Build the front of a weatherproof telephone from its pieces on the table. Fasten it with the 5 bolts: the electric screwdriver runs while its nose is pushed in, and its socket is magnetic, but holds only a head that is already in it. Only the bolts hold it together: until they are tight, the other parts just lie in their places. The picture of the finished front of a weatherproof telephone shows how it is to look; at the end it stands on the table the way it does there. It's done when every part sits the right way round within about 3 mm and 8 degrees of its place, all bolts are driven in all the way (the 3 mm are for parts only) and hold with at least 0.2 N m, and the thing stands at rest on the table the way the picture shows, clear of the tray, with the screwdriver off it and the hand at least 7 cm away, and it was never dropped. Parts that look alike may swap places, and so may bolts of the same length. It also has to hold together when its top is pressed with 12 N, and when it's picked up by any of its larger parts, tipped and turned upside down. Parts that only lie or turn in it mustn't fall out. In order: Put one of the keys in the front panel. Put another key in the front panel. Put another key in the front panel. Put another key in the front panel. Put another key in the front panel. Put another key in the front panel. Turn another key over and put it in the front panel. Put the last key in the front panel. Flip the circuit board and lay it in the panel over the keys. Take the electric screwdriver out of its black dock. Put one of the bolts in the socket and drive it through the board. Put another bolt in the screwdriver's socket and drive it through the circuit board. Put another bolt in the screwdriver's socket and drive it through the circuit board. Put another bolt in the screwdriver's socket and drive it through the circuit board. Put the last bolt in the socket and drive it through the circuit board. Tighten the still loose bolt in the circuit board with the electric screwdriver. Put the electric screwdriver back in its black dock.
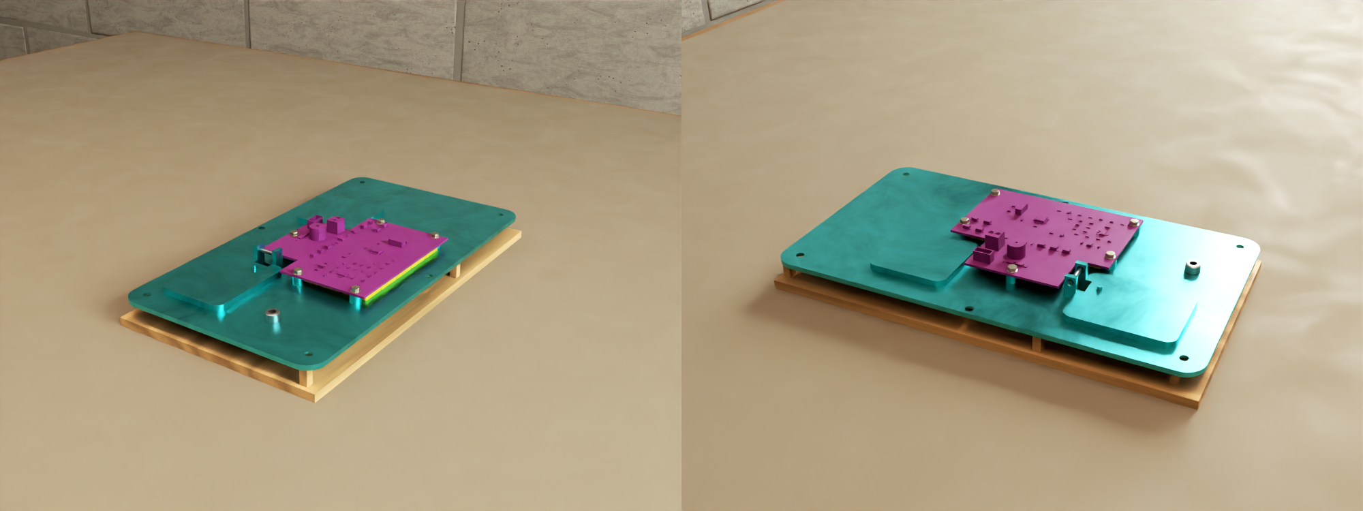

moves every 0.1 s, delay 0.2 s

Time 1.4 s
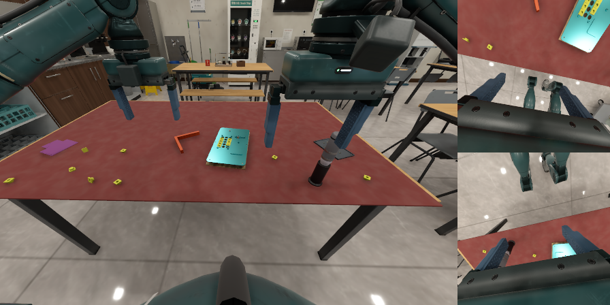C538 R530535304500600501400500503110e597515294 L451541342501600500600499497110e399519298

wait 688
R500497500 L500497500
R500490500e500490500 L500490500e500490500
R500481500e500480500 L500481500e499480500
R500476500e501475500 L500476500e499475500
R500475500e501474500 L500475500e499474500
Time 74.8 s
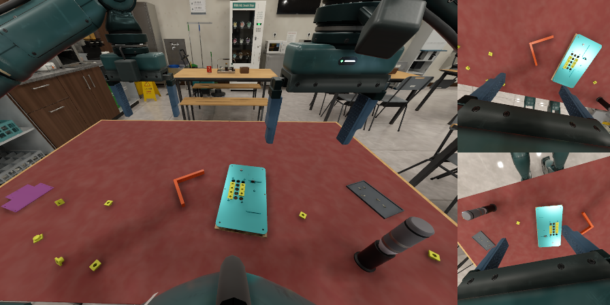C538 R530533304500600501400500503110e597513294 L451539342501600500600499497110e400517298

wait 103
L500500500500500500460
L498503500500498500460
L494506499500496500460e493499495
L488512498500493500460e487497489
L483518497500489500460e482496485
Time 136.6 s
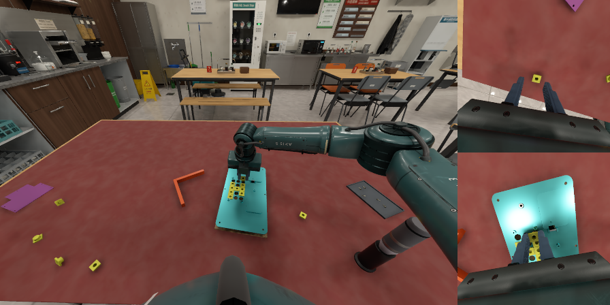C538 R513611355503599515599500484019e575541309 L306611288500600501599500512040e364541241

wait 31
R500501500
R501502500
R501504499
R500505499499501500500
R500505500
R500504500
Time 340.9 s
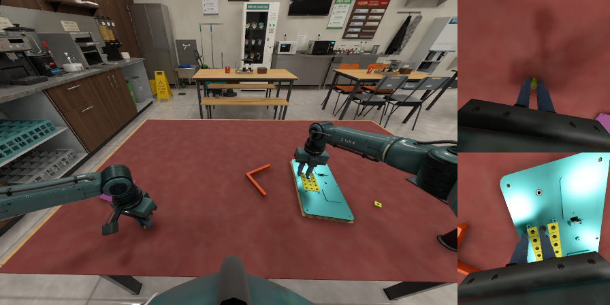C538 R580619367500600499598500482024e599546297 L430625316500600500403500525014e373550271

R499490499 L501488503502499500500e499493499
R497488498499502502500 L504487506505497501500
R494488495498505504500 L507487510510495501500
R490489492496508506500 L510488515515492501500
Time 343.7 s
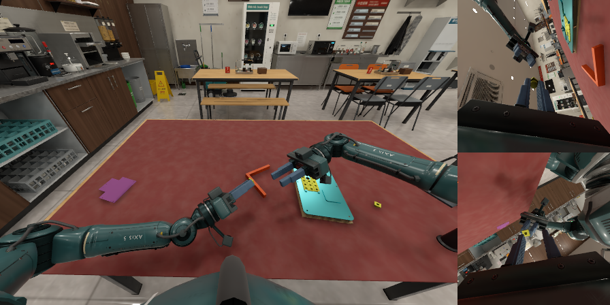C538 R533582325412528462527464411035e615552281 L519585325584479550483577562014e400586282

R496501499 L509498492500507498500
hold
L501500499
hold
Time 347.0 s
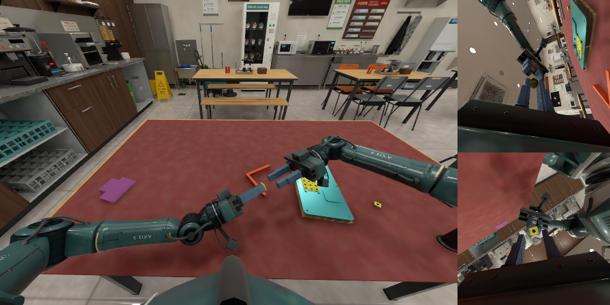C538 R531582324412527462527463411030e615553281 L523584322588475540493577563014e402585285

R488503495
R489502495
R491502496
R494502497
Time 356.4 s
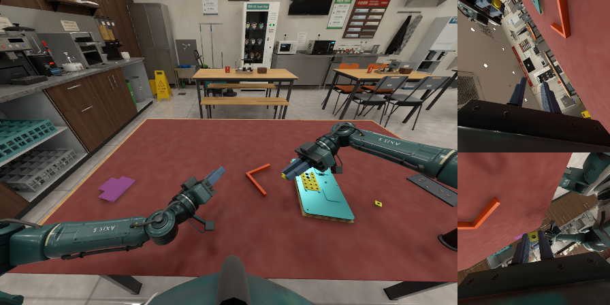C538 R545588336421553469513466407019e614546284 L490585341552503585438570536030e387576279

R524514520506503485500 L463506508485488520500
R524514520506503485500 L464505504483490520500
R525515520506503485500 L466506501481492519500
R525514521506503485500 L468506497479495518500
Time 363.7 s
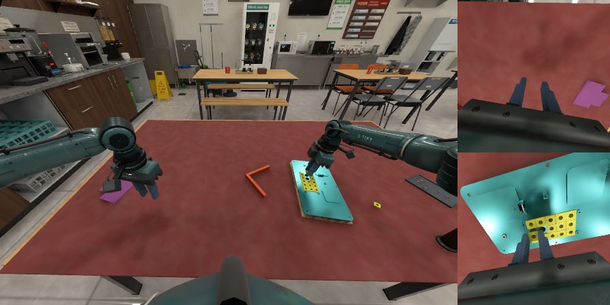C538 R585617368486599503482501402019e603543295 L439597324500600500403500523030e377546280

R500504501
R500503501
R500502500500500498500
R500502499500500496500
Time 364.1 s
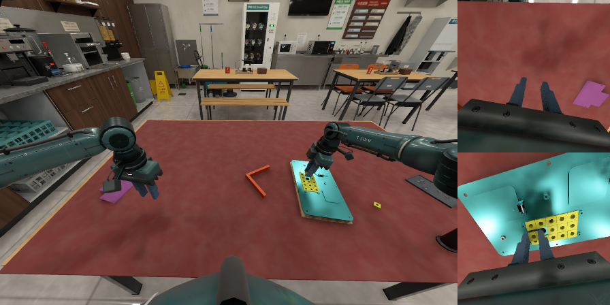C538 R585619368486599503482501402019e602544295 L439597324500600500403500523030e377546280

R500502500499500494500
R500503500498500493500
R499504500498500492500
R499503500499500493500
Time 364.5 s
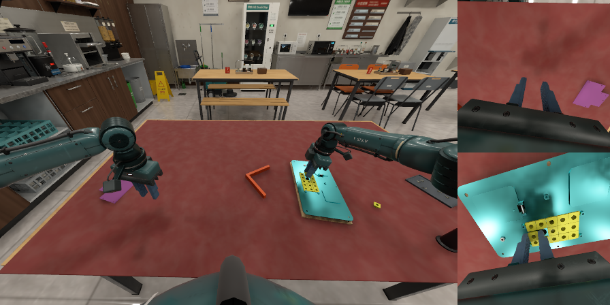C538 R585620368493600502482501402019e600543297 L439597324500600500403500523030e377545280

R500502500499500496500
hold
R500501500500500500500
hold
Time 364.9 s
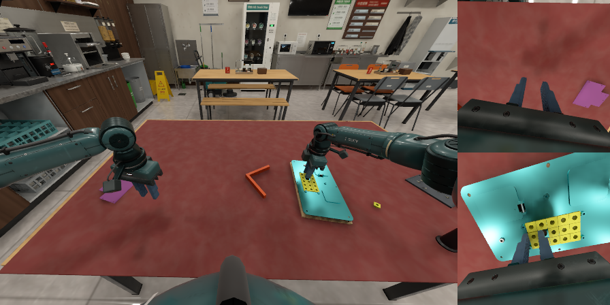C538 R585621368501600500482501402019e598543298 L439597324500600500403500523030e377546280

hold
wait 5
R500500500500500500514
R500500500500500500504
hold
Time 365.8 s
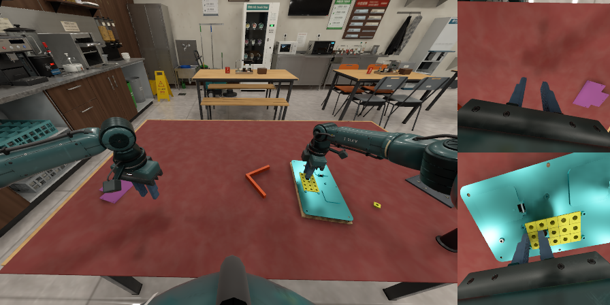C538 R585621368501600501482501402019e598543298 L439597324500600500403500523030e377546280

hold
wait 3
R500499500
R500498500
R500498500
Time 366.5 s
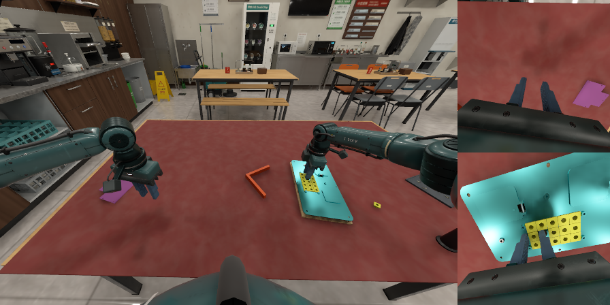C538 R585621368501600501482501402023e598543298 L439597324500600500403500523030e377546280

hold
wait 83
R500499500
R500497500
R500495499500500500517
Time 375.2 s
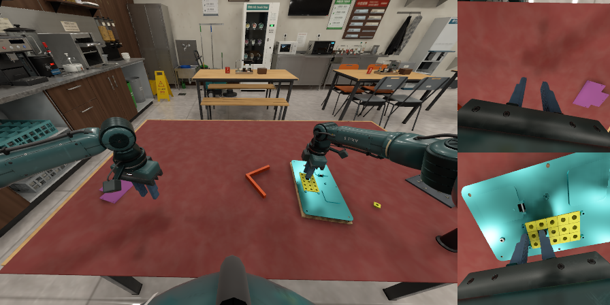C538 R585621368501600501482501402023e598542298 L439597324500600500403500523030e377546280

R501491499500499500500
R505487497500497500500
R510483493500494500500
R516481489500491500500
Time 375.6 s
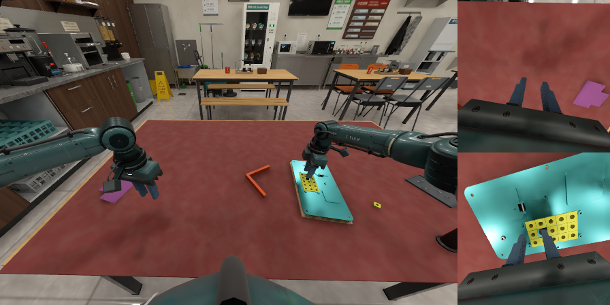C538 R585617368501600501483501401040e600540297 L439597324500600500403500523030e377546280

R523481485500486500500
R530484481500482500500
R535489478499480500500
R538493475499478500500
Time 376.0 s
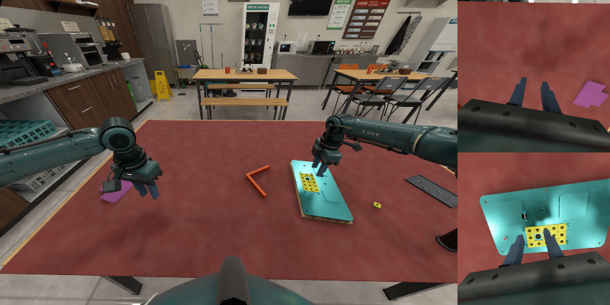C538 R592610363501600501497501400040e607537292 L439597324500600500403500523030e377546280

R540496473500477500500
R541498474500478500500
R541501474499478500500
R540503474499477500500
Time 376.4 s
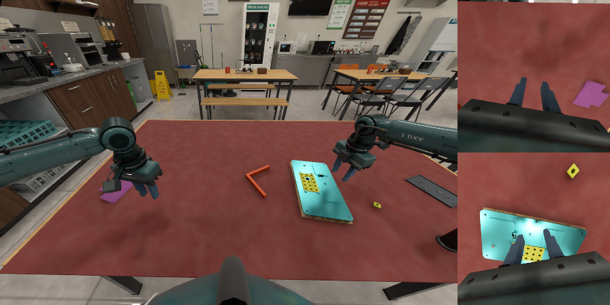C538 R611606351501600501534501406040e620535276 L439597324500600500403500523030e377546280

R540507474500477500500
R536510477500480500500
R530513480500483500500
R524514484500486500500
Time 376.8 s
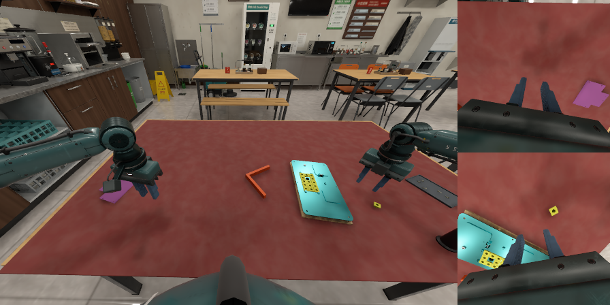C538 R627608340501600500561500421040e626537267 L439597324500600500403500523030e377546280

R517513489500490500500
R510510494500494499500
R504507497
R501505499
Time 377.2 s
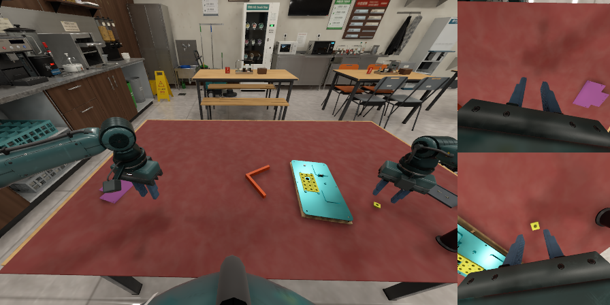C538 R638614333500600500577500437040e628540261 L439597324500600500403500523030e377546280

hold
hold
hold
hold
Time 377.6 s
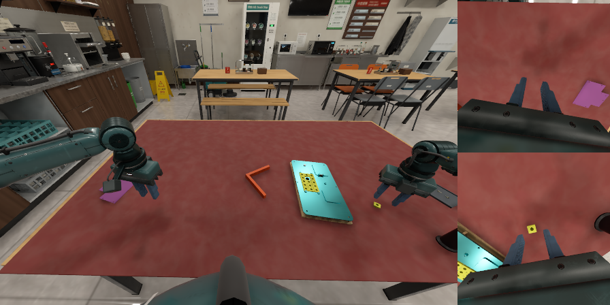C538 R639616332501600500578499437040e628540261 L439597324500600500403500523030e377546280

R499500500
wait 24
R500501500500500500493
R500504501
R499508502500500501494
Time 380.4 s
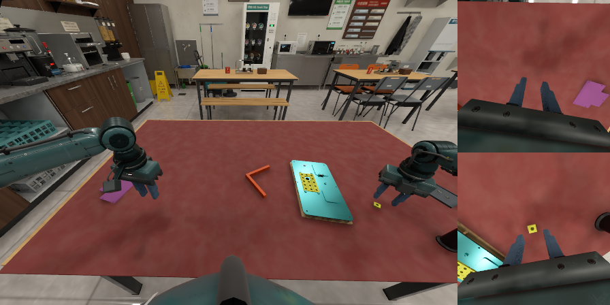C538 R639616332501600500578499437040e628540261 L439597324500600500403500523030e377546280

R498512502
R499514502500499500500
R500514501
R500512500
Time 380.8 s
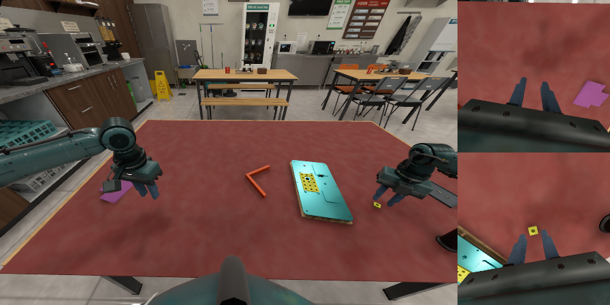C538 R638619333500600500578500437030e628541263 L439597324500600500403500523030e377546280

R499508500
R499504500
hold
hold
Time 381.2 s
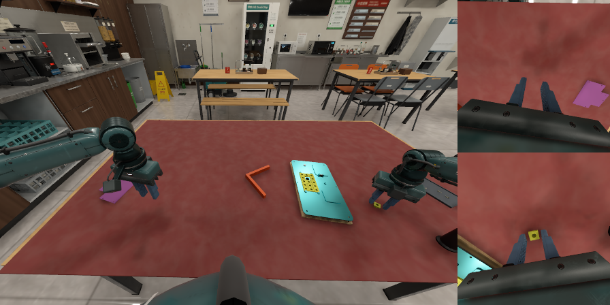C538 R638625333501600500578500438030e627543264 L439597324500600500403500523030e377546280

R500500500500500500493
hold
R500500500500500500493
hold
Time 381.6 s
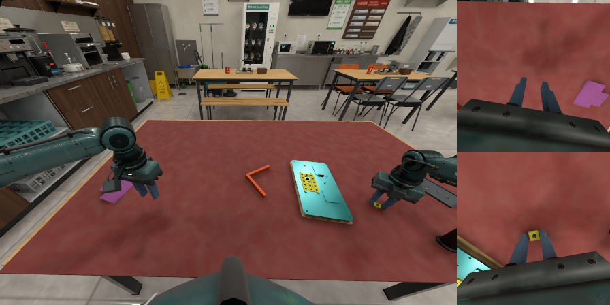C538 R638625333501600500578500438023e627543264 L439597324500600500403500523030e377546280

R500500500500500500493
hold
R500500500500500500493
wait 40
R500499500
R500496500
R500492500
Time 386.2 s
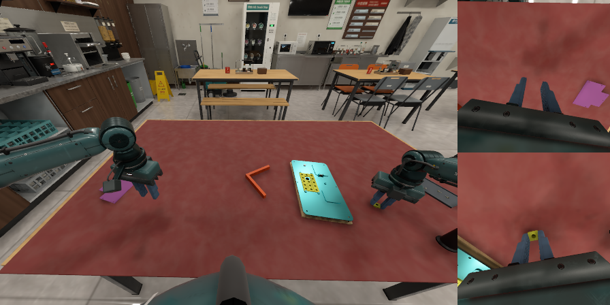C538 R638625333501600500578500438019e627543264 L439597324500600500403500523030e377546280

R498488501
R494483504499498500500
R489479507499496501500
R481477510498494501500e497490508
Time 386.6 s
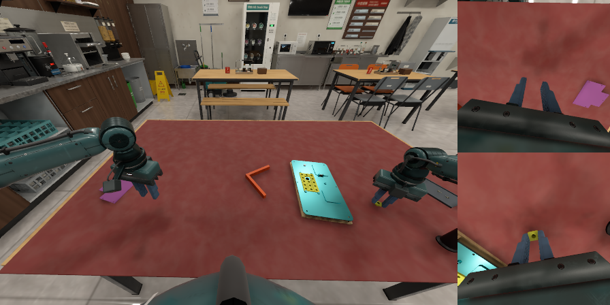C538 R637621334501600500578500438019e627541264 L439597324500600500403500523030e377546280

R474477513498493501500
R467481517497491501500
R463486519497490502500
R461490521497489502500
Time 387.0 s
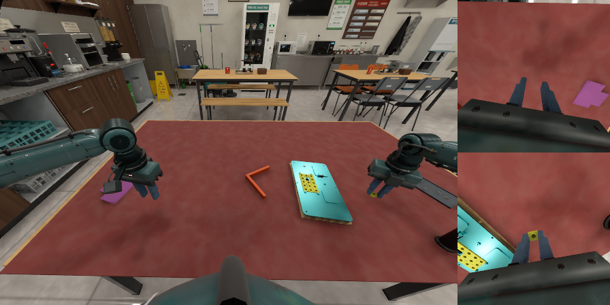C538 R630613338499600498583499444019e626539267 L439598324500600500403500523030e377546280

R461493521497489502500
R458498522497489502500e477497531
R457502523497490501500 Le499501500
R458503524497490501500
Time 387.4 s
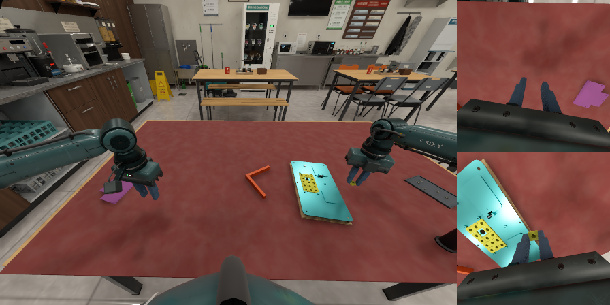C538 R610607348497600492592499461019e616537282 L439598324500600500403500523030e377547280

R458506523497490502500
R464511519498491502500
R472514515499492501500
R481514511499495501500
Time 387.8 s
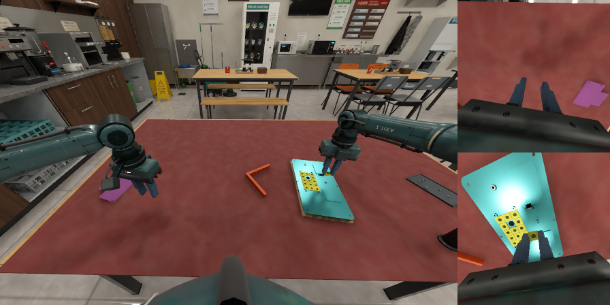C538 R592608359497599486597500476019e603537295 L439595324500600500403500523030e377544280

R487513507499497500500
R493511504500498500500
R498508501
R501504500
